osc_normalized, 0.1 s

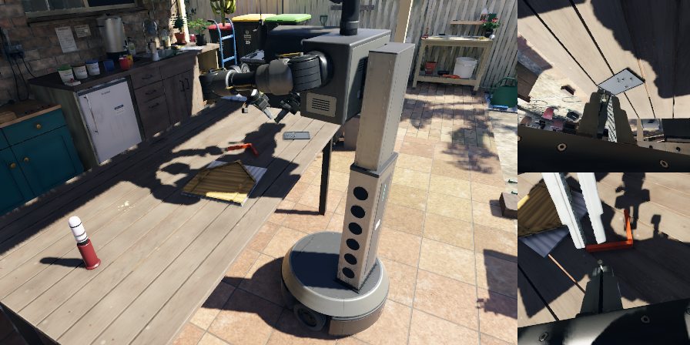R 440 -101 157, 35 66 -66, 89 -46 1, 2. L 456 -59 190, -24 -53 -81, 91 -42 0, 13. Base. Camera -474 1141 767, 56 -65 -51, -78 -63 -4

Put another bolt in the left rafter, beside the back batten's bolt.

[0.006, 0.023, -0.010, 0.000, 0.000, 0.000, 1.00, -0.001, -0.003, -0.004, 0.000, 0.000, 0.000, 0.76, 0.000, 0.000, 0.000]
